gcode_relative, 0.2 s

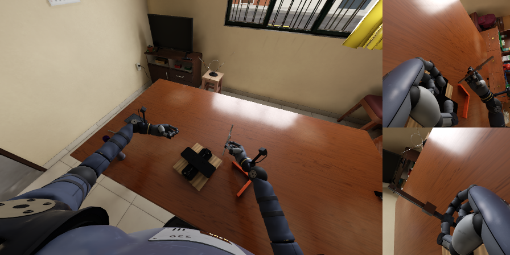R 538 -110 105, 47 88 -5, 75 -43 -49, 2, tips 18 35 106, 18 60 107, 6 45 63, -10 43 56, -22 42 51. L 512 158 155, -42 -91 1, -78 37 50, 16, tips 17 -25 106, 17 -68 107, 6 -44 74, -10 -40 66, -21 -39 59. Base. Head 9 50. Camera 126 13 699, 63 10 -77, 16 -99 0

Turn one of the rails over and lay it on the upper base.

T1 G91 G1 X-4.2 Y1.9 Z-1.4 A-1.1 B0.5 C2.5 S0.0
